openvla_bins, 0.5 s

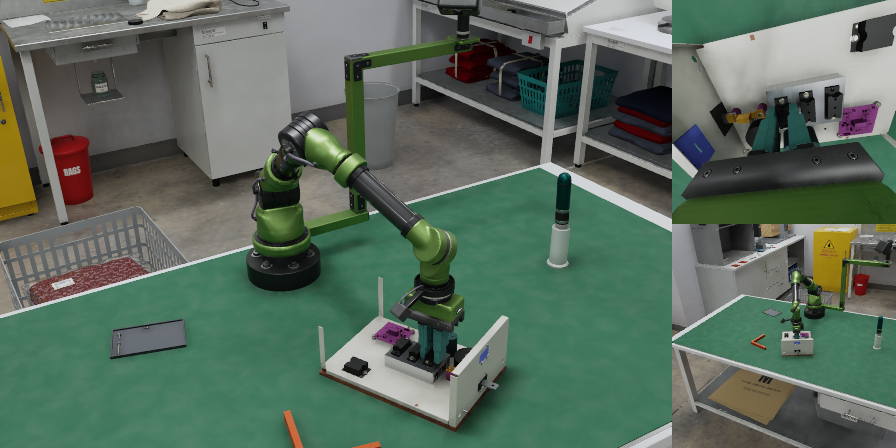R 175 230 1375, 5 88 47, -81 -24 53, 17. Camera 905, -4 -89 -46

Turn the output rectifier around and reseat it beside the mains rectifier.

128 132 128 128 128 128 37
